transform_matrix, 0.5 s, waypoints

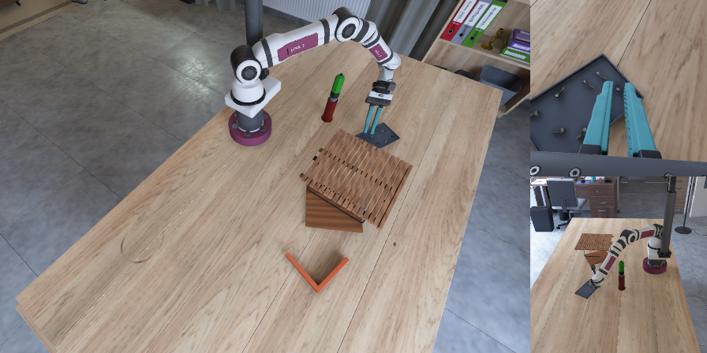R 396 234 40, 25 -69 -68, -94 -34 0, 13. Camera 410 -489 725, -28 41 -87, 82 57 0
matrix: 0.230 -0.942 0.247 0.396 -0.637 -0.337 -0.694 0.234 0.736 0.002 -0.677 0.040; gripper: 0.013

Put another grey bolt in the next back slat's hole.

matrix: 0.240 -0.936 0.257 0.401 -0.635 -0.352 -0.688 0.221 0.734 0.002 -0.679 0.017
